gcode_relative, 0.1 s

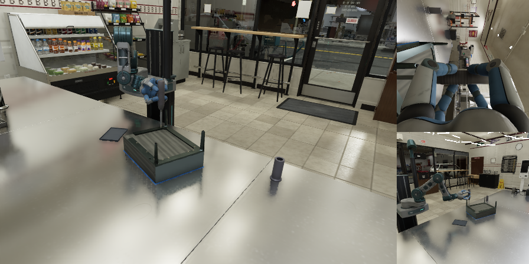R 454 580 1016, 34 94 2, 65 -25 72, 40, tips 0 -30 155, 29 0 155, 0 29 155, -29 0 155. Base. Camera 1318 1384 1358, -76 -51 -41, -58 82 5

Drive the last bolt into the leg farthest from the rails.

G91 G1 X0.2 Y-0.2 Z-1.6 A0.0 B0.0 C0.0 S25.2
M100 (thumb) 0.0 0.0 1.5
